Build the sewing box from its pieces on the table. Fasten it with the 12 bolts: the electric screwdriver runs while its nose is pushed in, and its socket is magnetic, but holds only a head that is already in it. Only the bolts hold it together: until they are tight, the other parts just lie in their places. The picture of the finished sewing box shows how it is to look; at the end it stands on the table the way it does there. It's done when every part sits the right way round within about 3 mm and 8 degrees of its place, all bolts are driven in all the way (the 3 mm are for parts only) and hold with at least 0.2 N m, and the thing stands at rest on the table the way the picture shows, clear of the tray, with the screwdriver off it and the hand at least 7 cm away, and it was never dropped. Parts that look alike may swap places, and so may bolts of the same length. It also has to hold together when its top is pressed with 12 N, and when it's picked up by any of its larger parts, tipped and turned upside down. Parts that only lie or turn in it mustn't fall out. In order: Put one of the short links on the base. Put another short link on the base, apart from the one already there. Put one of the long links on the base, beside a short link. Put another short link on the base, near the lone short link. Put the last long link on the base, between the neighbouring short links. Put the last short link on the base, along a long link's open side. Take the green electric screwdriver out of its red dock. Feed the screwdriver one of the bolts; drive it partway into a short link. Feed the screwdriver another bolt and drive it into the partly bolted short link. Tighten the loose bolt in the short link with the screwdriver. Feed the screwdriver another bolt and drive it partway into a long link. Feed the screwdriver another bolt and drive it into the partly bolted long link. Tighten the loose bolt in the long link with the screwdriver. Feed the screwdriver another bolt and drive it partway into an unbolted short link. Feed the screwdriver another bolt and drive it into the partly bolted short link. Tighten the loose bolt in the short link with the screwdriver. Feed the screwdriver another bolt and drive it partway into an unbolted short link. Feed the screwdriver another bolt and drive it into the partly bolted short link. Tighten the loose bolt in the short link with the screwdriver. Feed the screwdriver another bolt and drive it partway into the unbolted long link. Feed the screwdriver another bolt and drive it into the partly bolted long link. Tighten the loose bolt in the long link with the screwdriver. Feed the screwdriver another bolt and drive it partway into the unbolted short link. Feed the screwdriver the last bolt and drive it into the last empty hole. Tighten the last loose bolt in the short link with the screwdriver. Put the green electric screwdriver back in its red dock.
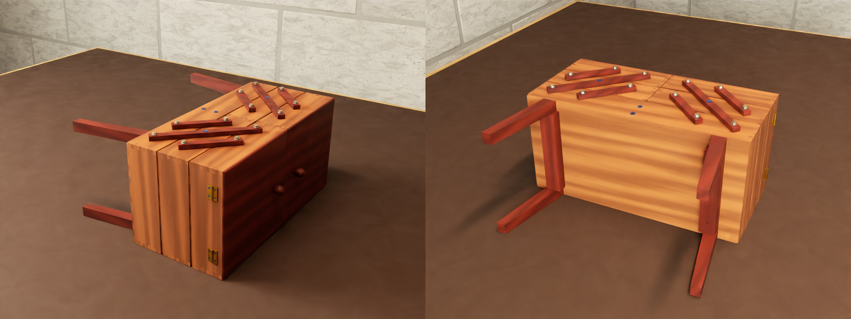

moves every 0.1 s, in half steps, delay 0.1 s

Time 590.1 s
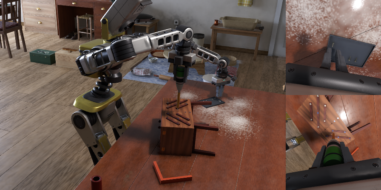C524 R546635601500600500587500450037e485589563 L622707720500600500414500448012e559633748

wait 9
R500502500
R502506504
R503512507
R505516508
R503518507
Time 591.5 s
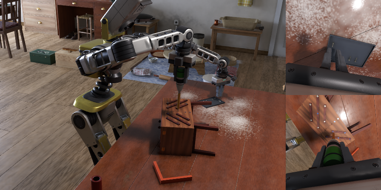C524 R547637601500600500587500450037e486590563 L622707720500600500414500448012e559633748

R501514505
R501508503
R499502502
R499500502
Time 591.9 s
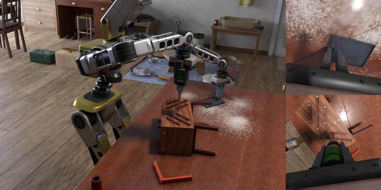C524 R547640602500600500587500450037e487591563 L622707720500600500414500448012e559633748

R497500501
hold
R500502500
R500502500
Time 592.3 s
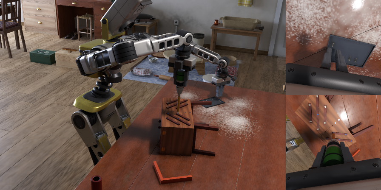C524 R547640602500600500587500450037e487591563 L622707720500600500414500448012e559633748

R499504502
hold
hold
hold
